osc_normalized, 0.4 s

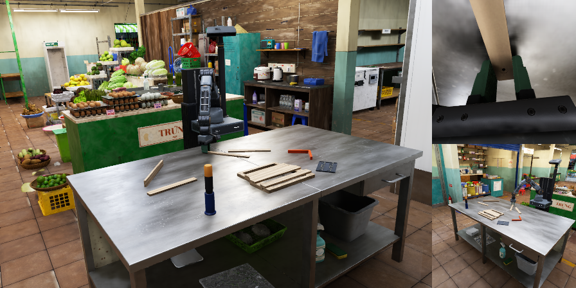R 423 -296 779, 0 0 -100, 52 -85 0, 25. Base. Camera 2202 -1342 1415, -81 51 -28, 54 84 -4

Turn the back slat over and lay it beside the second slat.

[-0.002, 0.000, 0.002, 0.000, 0.000, 0.000, 0.19, 0.000, 0.000, 0.000]
